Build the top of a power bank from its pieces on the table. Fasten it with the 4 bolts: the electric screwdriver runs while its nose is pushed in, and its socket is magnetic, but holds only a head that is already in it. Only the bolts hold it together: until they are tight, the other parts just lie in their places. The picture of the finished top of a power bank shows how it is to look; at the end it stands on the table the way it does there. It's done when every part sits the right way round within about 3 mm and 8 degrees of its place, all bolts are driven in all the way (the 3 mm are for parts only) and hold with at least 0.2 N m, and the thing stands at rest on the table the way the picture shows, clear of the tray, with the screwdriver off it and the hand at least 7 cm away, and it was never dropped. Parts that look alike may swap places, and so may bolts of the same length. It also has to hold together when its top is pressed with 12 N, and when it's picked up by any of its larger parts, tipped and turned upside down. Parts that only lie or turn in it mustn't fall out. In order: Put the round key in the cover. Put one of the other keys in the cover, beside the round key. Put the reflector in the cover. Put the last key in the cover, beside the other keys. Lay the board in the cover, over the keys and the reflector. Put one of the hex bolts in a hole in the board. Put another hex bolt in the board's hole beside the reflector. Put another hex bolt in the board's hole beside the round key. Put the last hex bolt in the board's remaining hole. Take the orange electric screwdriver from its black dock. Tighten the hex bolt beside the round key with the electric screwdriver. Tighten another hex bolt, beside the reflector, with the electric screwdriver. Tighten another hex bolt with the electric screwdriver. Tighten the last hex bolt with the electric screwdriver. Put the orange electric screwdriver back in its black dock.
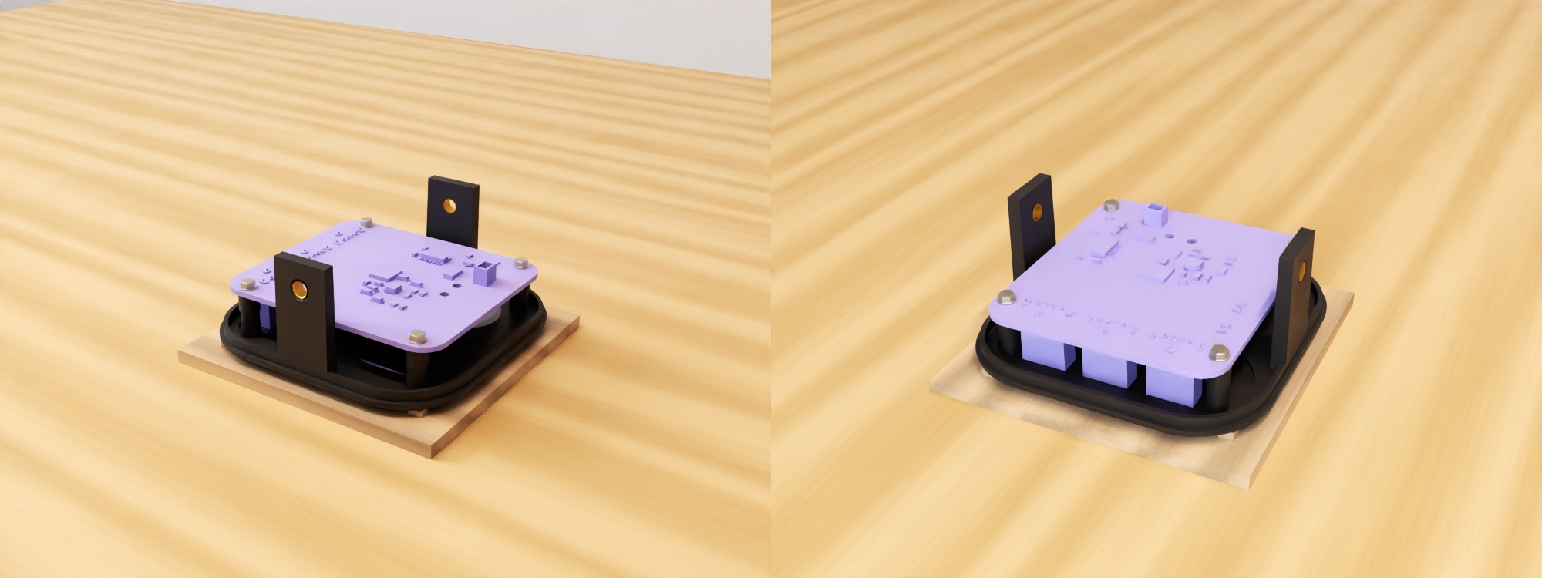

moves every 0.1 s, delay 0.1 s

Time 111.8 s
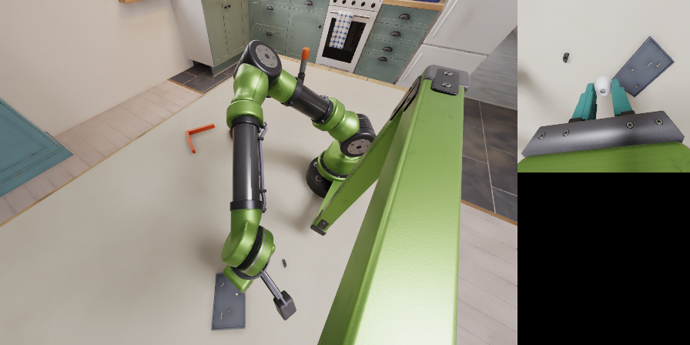C554 R503619273500600500438500421029e505539347

R498496555501489499500e517492549
R498497555501489499500
R497497556501489499500
R496498556501489500500e529496546
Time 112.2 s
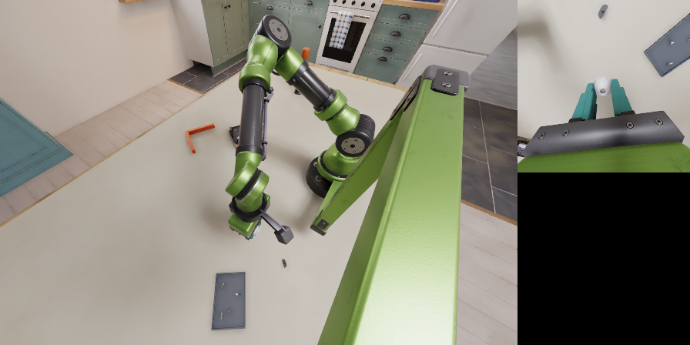C554 R502617296501600500452501412029e512535369

R496498555501489500500
R497498555501489499500
R498498555501490499500e537501538
R497499555501490500500
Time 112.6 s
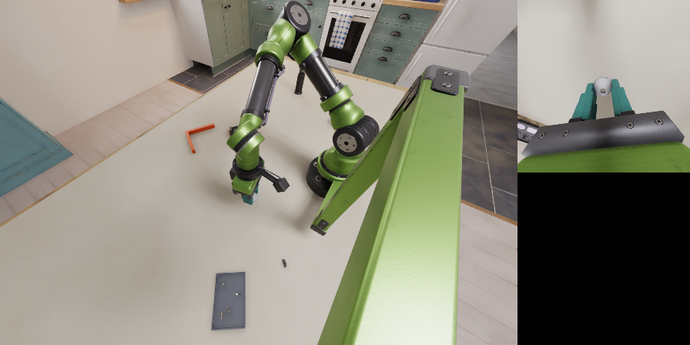C554 R500616320501600501466501406029e526533388

R497499555501489500500
R497499555501489500500
R497500556501489500500e540504522
R497502556501489500500
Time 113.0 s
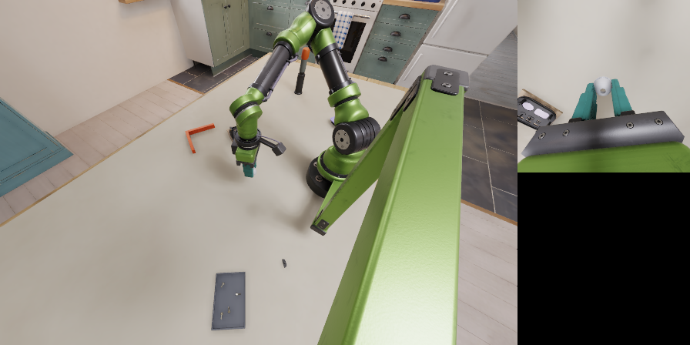C554 R499615343501600501481502402029e543534401

R497504556501489500500
R496504555501489500500e530505511
R496504554501489500500
R497505554501490499500
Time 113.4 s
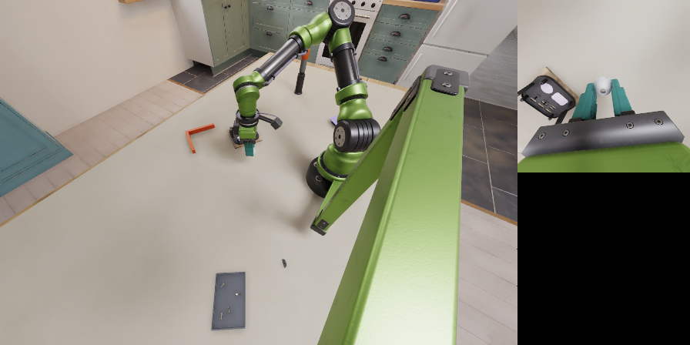C554 R497617367500600502497502400029e558536407

R497507553501491500500e518507506
R498508550501493500500
R499510544501495500500
R498512536501497500500
